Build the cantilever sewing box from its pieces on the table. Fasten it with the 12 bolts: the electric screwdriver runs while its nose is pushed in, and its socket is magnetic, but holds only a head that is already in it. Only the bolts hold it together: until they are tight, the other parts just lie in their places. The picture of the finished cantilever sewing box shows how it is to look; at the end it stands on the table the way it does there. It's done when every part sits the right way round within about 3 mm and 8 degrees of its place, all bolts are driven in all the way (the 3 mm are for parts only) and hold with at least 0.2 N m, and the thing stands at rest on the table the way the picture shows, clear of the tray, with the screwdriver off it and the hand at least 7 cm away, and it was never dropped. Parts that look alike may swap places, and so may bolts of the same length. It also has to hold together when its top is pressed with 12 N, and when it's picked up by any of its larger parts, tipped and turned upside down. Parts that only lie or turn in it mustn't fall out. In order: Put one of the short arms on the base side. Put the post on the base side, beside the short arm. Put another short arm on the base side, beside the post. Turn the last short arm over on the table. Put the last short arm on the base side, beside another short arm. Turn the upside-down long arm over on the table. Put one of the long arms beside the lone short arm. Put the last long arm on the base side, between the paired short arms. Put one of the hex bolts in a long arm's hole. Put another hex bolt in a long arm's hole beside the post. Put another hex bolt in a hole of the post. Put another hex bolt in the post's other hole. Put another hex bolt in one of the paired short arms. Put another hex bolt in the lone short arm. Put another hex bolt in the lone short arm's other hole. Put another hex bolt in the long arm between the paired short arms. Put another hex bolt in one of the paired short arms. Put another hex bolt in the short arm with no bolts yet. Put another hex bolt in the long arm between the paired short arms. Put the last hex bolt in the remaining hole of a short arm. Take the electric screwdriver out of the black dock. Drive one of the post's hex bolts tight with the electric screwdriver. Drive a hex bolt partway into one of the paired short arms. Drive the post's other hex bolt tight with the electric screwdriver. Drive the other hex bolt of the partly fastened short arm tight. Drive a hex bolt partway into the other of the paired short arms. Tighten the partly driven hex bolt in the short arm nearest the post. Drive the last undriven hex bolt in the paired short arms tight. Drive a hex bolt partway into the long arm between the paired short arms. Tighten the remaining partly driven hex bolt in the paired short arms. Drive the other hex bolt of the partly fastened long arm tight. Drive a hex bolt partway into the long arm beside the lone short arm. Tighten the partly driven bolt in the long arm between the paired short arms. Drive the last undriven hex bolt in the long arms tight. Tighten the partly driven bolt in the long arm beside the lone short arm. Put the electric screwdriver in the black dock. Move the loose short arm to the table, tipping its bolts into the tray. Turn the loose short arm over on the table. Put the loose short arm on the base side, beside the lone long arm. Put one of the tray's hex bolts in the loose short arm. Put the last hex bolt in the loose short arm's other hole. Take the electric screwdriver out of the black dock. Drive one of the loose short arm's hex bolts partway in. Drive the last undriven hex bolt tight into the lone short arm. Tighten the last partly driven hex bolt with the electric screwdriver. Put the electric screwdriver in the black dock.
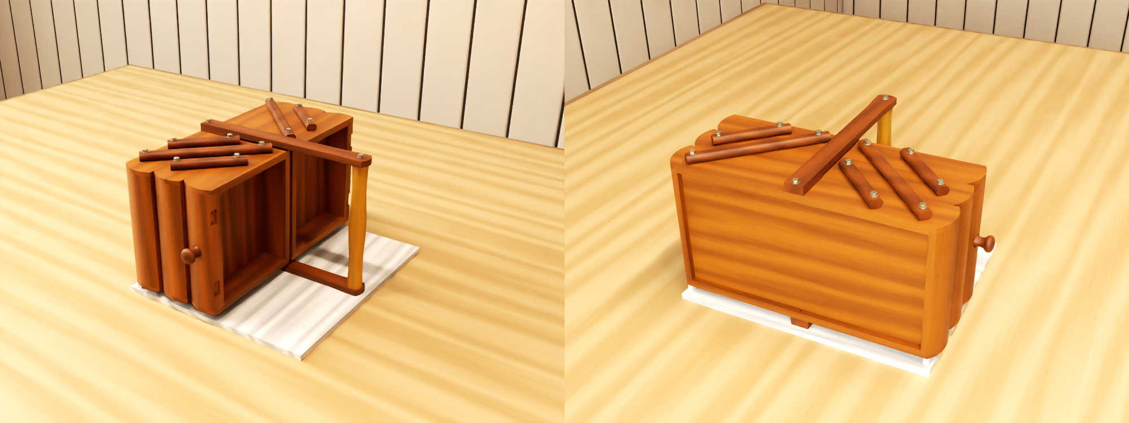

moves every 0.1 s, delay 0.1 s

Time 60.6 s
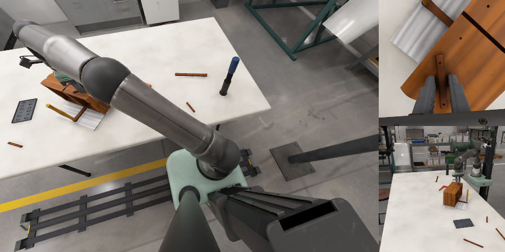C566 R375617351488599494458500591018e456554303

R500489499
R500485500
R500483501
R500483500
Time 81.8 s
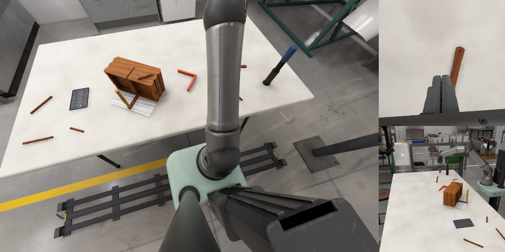C566 R552623423501600500474500597000e521541341

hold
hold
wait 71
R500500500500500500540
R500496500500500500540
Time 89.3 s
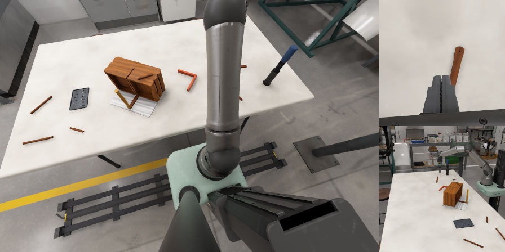C566 R552624423501600500474500597000e521541341

R500490501500500500540
R500482504500503500525
R499476507500506500500
R497474511500508500500
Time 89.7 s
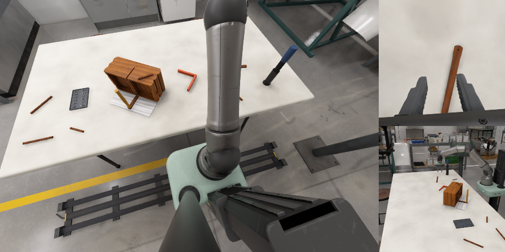C566 R552618424501600500477500597056e521541341

R495476514500511500500
R495480514499512501500
R495484513499511501500
R496489511500509500500
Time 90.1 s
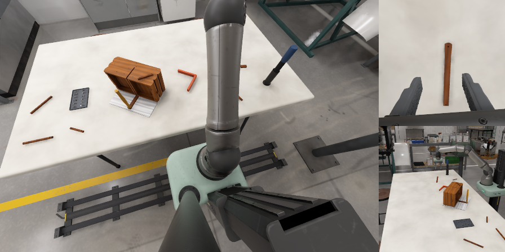C566 R550608430500600499493501600056e522545345

R496492509500507500500
R498495506500505500500
hold
hold
